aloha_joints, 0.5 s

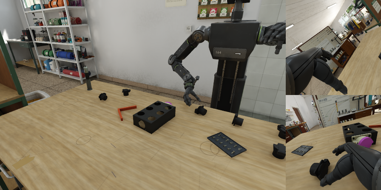R joints -18 46 -35 125 -25 -29 122, 369 -115 63, 32 75 -58, 92 -39 0, 78, tips 13 -6 104, 20 84 105, 5 85 105, -9 34 56, -18 33 50. L joints 123 69 -108 112 93 -32 14, 556 204 460, 41 -29 -86, -71 49 -50, 81, tips 13 10 103, 18 -89 104, 3 -90 105, -11 -90 102, -24 -88 86. Torso joints 748. Base. Camera 1340 190 577, -73 -54 -42, -58 82 -5
[2.152, 1.199, -1.883, 1.951, 1.624, -0.551, 0.243, 1.00, 0.013, 0.010, 0.103, 0.018, -0.089, 0.104, 0.003, -0.090, 0.105, -0.011, -0.090, 0.102, -0.024, -0.088, 0.086, -0.312, 0.809, -0.615, 2.179, -0.433, -0.510, 2.133, 0.97, 0.013, -0.006, 0.104, 0.020, 0.084, 0.105, 0.005, 0.085, 0.105, -0.009, 0.034, 0.056, -0.018, 0.033, 0.050, 0.748, 0.000, 0.000, 0.000]

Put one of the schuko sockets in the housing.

[2.152, 1.199, -1.883, 1.951, 1.623, -0.552, 0.243, 1.00, 0.013, 0.010, 0.103, 0.018, -0.089, 0.104, 0.003, -0.090, 0.105, -0.011, -0.090, 0.102, -0.024, -0.088, 0.086, -0.241, 0.661, -0.672, 2.032, -0.469, -0.473, 2.091, 0.97, 0.013, -0.005, 0.104, 0.020, 0.084, 0.105, 0.005, 0.085, 0.105, -0.009, 0.034, 0.056, -0.018, 0.033, 0.051, 0.748, 0.000, 0.000, 0.000]
